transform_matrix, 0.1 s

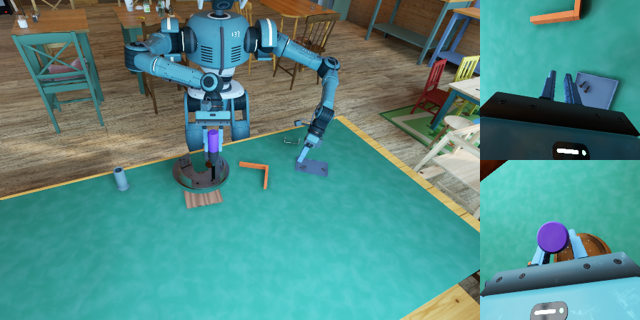R 639 -91 281, 57 -5 -82, -9 -100 0, 35. L 513 298 87, 26 -41 -87, -80 41 -44, 17. Base. Camera 1368 -167 876, -73 17 -66, 18 98 6
right matrix: 0.815 -0.093 0.572 0.639 -0.077 -0.996 -0.051 -0.091 0.574 -0.003 -0.819 0.281; gripper: 0.035
left matrix: -0.533 -0.804 0.264 0.513 -0.815 0.405 -0.413 0.298 0.225 -0.435 -0.872 0.087; gripper: 0.017
base: 0.000 0.000 0.000

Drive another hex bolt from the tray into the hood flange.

right matrix: 0.814 -0.092 0.573 0.639 -0.077 -0.996 -0.051 -0.091 0.575 -0.003 -0.818 0.283; gripper: 0.001
left matrix: -0.644 -0.726 0.240 0.514 -0.765 0.605 -0.222 0.345 0.016 -0.327 -0.945 0.076
